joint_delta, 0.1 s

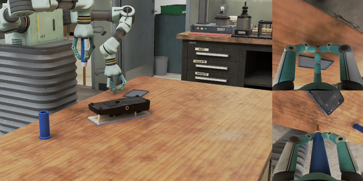R joints 110 38 -100 111 -108 106 -39, 451 -169 269, -1 -1 -100, -25 -97 1, 23, tips 0 -17 146, 18 9 146, -17 10 146. L joints 94 36 -133 126 -144 72 -136, 397 206 16, 16 7 -98, -79 60 -9, 11, tips 0 14 132, 12 -7 132, -12 -7 132. Torso joints 350. Base. Camera 1457 -1616 576, -44 86 -26, 89 46 0

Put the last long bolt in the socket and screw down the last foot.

R501500500500500501500485t500524486i467483475m533482475 L489497500490495497504501t500500500i500500500m500500500 B500500500
